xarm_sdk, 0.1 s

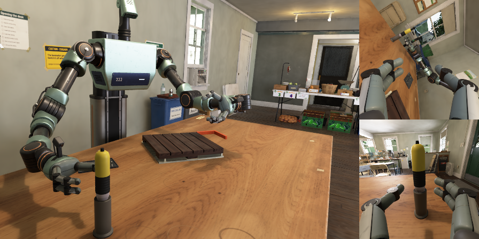R 704 -498 884, 97 23 0, 23 -97 0, 62, tips 0 -40 145, 12 39 147, -12 39 147. L 631 22 1007, -4 -100 -4, -49 -2 87, 65, tips 0 42 145, 12 -40 147, -12 -41 146. Base. Camera 1258 -745 1168, -70 68 -21, 69 72 5
right.set_servo_cartesian([704.4, -497.7, 884.0, -106.1, -89.9, -60.4])
right.set_gripper_position(417)
right.move_thumb(0.0, -39.9, 145.3)
right.move_index(11.5, 39.1, 146.6)
right.move_middle(-11.5, 39.1, 146.6)
left.set_servo_cartesian([631.5, 22.1, 1007.1, 92.6, -29.1, -3.3])
left.set_gripper_position(440)
left.move_thumb(0.0, 41.8, 145.1)
left.move_index(11.5, -40.5, 146.8)
left.move_middle(-11.5, -40.8, 146.5)
base.move(0.0, 0.0, 0.0)

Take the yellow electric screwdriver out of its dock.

right.set_servo_cartesian([728.0, -492.2, 883.9, -168.9, -89.8, 2.3])
right.set_gripper_position(422)
right.move_thumb(0.0, -40.4, 145.9)
right.move_index(11.5, 39.4, 146.7)
right.move_middle(-11.5, 39.5, 146.6)
left.set_servo_cartesian([631.4, 22.2, 1007.2, 92.5, -29.1, -3.3])
left.set_gripper_position(444)
left.move_thumb(0.0, 42.1, 145.1)
left.move_index(11.5, -40.8, 146.8)
left.move_middle(-11.5, -41.1, 146.5)
base.move(-0.2, 0.2, 0.0)
